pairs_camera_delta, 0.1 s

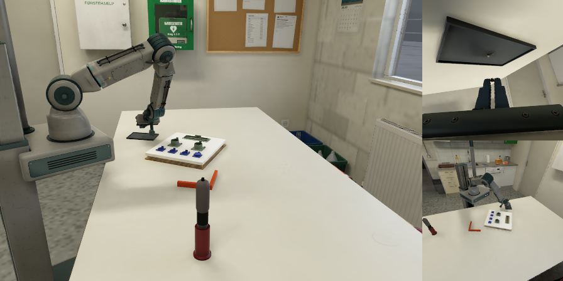R -364 -78 1679, -46 28 84, -86 6 -50, 6. Base. Camera 569, 2 -94 -34

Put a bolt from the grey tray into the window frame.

position x=+22 y=-2 z=-12 rotation rx=-8.1 ry=-3.9 rz=-1.3 grip=-6 | base forward=+0 left=+0 turn_left=+0.0
